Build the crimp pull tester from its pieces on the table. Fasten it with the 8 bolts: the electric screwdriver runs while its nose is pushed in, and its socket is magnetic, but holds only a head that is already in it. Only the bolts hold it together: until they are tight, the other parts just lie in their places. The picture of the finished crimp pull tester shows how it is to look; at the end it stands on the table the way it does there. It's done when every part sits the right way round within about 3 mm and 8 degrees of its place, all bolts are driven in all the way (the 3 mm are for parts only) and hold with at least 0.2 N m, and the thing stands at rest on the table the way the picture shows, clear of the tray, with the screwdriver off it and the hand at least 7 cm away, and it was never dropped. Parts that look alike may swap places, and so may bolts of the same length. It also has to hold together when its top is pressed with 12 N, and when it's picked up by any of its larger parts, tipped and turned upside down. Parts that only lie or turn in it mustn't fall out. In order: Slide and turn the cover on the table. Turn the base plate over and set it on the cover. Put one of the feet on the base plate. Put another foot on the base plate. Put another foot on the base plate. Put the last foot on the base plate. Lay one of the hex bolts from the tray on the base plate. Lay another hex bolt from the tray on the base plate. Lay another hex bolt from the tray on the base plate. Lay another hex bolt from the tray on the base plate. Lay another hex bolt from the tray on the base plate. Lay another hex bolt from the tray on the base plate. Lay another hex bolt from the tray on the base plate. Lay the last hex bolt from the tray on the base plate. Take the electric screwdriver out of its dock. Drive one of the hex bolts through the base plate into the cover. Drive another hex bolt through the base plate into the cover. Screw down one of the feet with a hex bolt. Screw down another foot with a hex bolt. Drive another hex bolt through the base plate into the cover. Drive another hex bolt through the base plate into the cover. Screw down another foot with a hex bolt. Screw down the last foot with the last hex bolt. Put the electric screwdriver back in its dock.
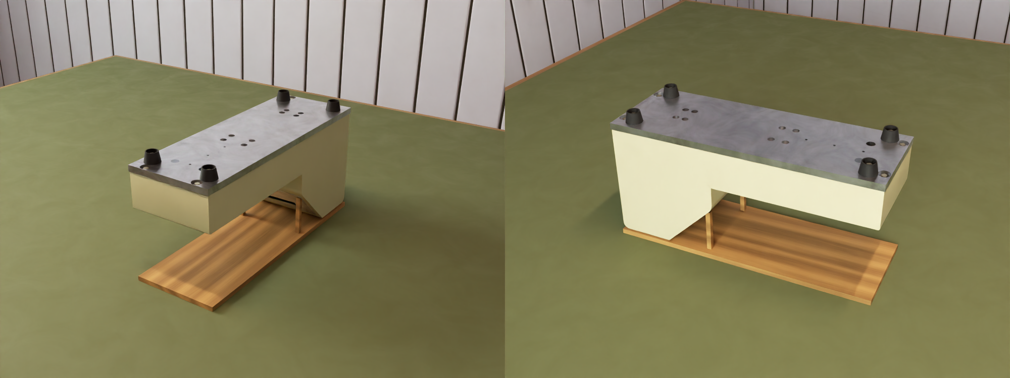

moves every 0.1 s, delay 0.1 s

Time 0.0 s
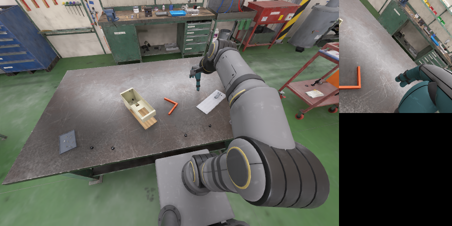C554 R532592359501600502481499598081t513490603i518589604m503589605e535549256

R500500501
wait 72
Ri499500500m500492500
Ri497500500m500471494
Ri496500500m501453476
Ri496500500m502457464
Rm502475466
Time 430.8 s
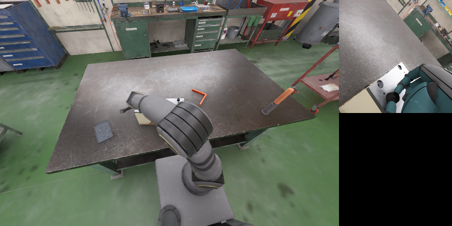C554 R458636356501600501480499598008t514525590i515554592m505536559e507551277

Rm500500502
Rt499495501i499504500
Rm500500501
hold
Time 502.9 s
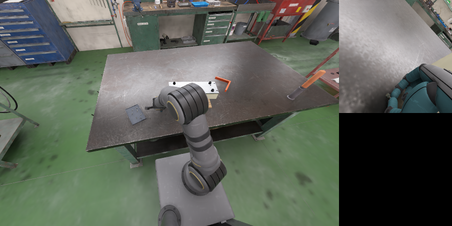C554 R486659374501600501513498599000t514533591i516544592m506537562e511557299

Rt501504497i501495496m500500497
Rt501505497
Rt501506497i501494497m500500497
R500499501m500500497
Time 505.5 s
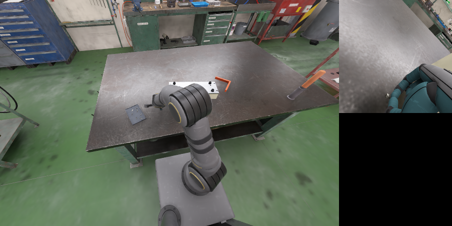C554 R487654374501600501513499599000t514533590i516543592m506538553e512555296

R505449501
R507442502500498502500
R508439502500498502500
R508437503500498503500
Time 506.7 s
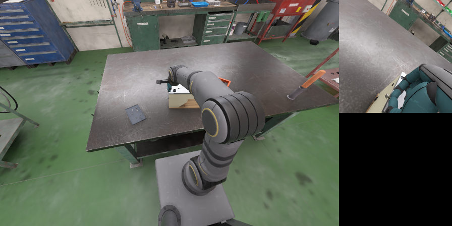C554 R499619379486599501499499600000t514533590i516542591m506538553e528547282

hold
R501503500
hold
hold
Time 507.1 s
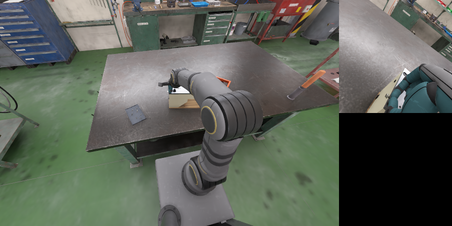C554 R500621379486599501498499600000t514533590i516542591m506538553e528547283

hold
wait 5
Ri501496497
R501501500
R502502500
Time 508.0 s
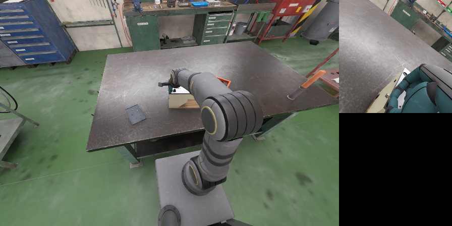C554 R500621379486599501498499600000t515533590i516542591m506538553e528547282

R502502499
R503502499
R502503499
hold
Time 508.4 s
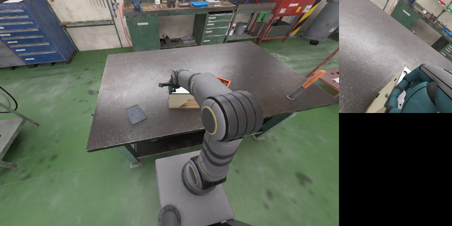C554 R500622378486599501498499600000t515533590i516542591m506538553e528547282

R501503500
hold
R501503501t501505497
R500503501
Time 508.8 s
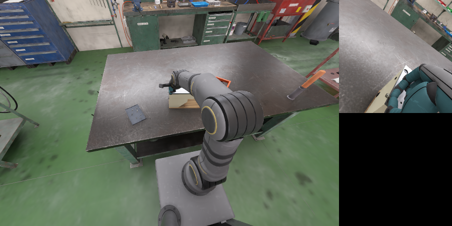C554 R501623378486599501498499600000t515533590i516542591m506538553e528547282

R500504500
hold
R501500500
hold
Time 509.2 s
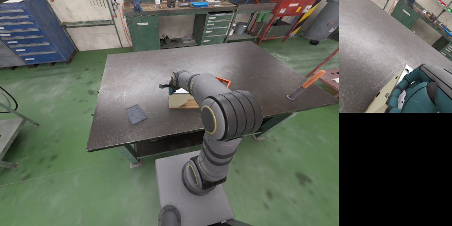C554 R500624378485599501498499600000t515533590i516542591m506538553e528547283

hold
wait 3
Rt501504498i501496498
R500500500t501503499i500498499
Rt501502499m500500501
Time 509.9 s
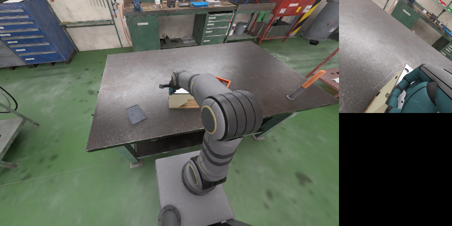C554 R501623378486599501498499600000t515533590i517542591m506538553e528547283

R500501500i499499499
Rt500501500i500499500m500499502
R501501500m500499503
R502501500m500499503
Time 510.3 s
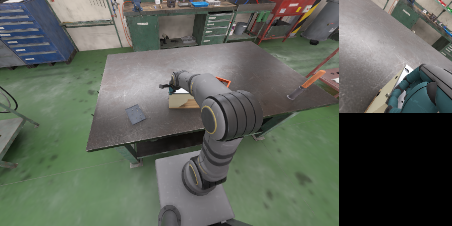C554 R501624378486599501498499600000t515533590i516543591m506538554e528547283

Ri500499500m500500503
R503501500
R503501501t500500499m500500502
R504501501
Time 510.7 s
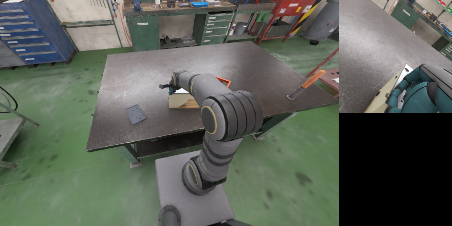C554 R501623378486599501498499600000t515533590i516543591m506537557e529547283

Rt499500500
Ri500501500m499500501
R501501500i500500501
R500501500i500499500
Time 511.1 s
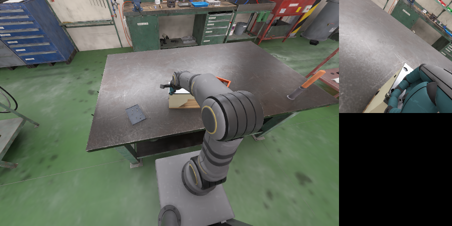C554 R502624378485599501498499600000t515533590i516542591m506537558e529547283

Ri500499500m500500501
hold
Rt500501500
hold
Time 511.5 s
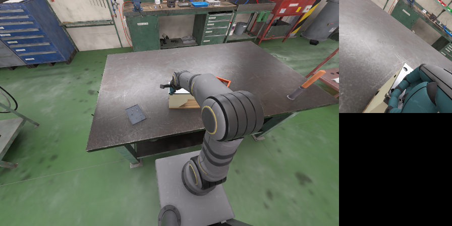C554 R502623378485599501498499600000t515533590i516542591m505537559e529547282

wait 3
Rt501500500i500499500
Rt500499500i500501500
Rt500498500i500502500
Rt500497500i500503500
Rt500497500
R500501501t500497501i499503501
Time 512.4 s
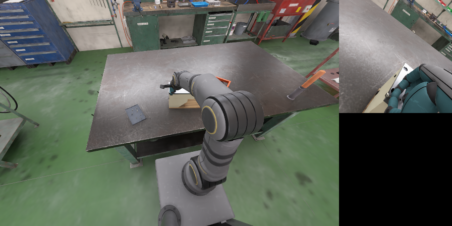C554 R502624378486599501498499600000t515532589i516543591m505537559e529547282

Rt500497501i499503501
R500500501
R500498501
R500495501t500495501i499504502
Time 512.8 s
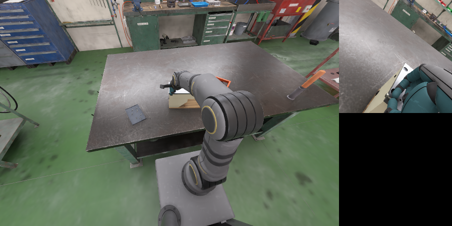C554 R502624378486599501498499600000t515530589i516546591m505537560e529547283

R500491500i499504502
R500489500t500499500i500504500m500500501
Rt500502500i500502499m500500502
hold
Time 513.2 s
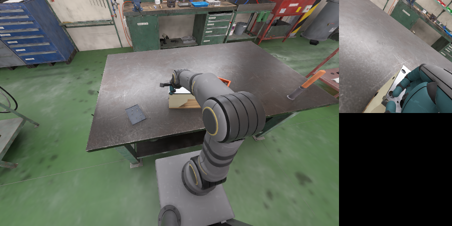C554 R501621378486599501498499600004t515527590i515550592m505537560e529547281

Rm500500502
hold
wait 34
R498499500500499500500
R487497500501494499500
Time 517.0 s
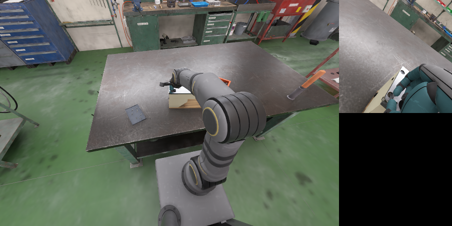C554 R501620378486599501498499600002t515529590i515551591m505537562e529547281

R474496499501488499500
R462494498502482498500
R455494497502479498500t500499500
R451493497502477497500
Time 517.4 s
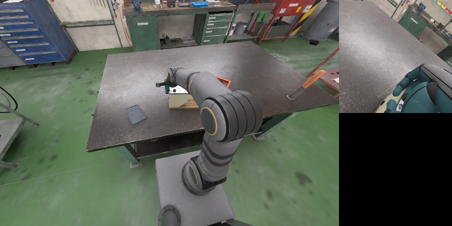C554 R491619377488599500482498598003t515528590i515551591m505537562e528547283

R450495497502476497500i500501500
R450497497502476497500
R450499496502476497500
R450502495502476497500
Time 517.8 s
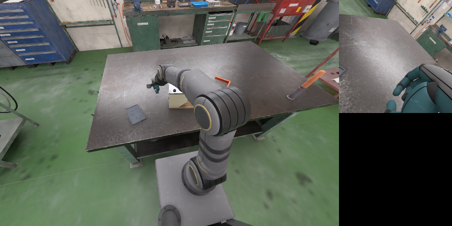C554 R477618377491600499459497591004t515528590i515551591m505537562e526549286

R451505495502476497500
R450512496502477498500
R449520496501477498500t500499500
R451532496501478498500
